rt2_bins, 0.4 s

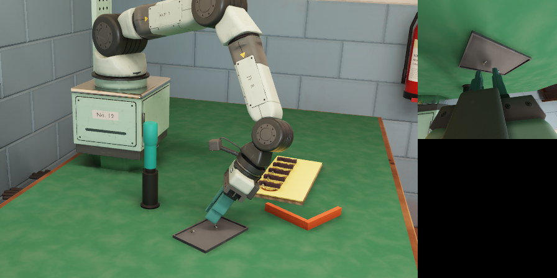R 356 -356 40, -52 -11 -85, 21 -98 0, 24. Camera 577 -1385 552, -21 93 -31, 97 24 4

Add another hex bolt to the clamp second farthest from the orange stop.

0 128 128 127 127 128 219 190
